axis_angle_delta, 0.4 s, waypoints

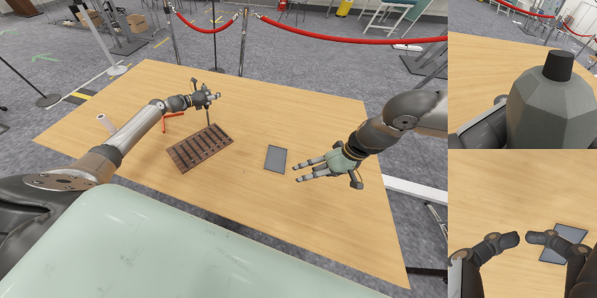R 469 -233 132, 0 0 -100, -35 94 0, 6, tips 0 -12 129, 23 103 129, 0 11 130, -23 103 129. L 754 296 155, 81 -57 -15, -51 -80 31, 0, tips 0 4 140, 23 33 49, 0 18 74, -23 33 49. Base. Head 20 55. Camera 123 26 636, 54 20 -82, 35 -94 0

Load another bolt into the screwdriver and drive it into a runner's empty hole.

right position: 0.0 0.0 0.0; rotation: -0.03 -0.06 1.00 0.4; thumb: 0.0 0.0 0.0; index: 0.0 -0.1 0.0; middle: 0.0 0.0 0.0; ring: 0.0 0.0 0.0
left position: 0.0 0.1 -0.8; rotation: 0.93 -0.38 0.06 0.4; thumb: 0.0 -0.7 -0.2; index: -0.6 -4.5 -2.8; middle: 0.6 -2.9 -5.3; ring: 0.6 -4.7 -2.9
base: 0.0 0.0 0.0
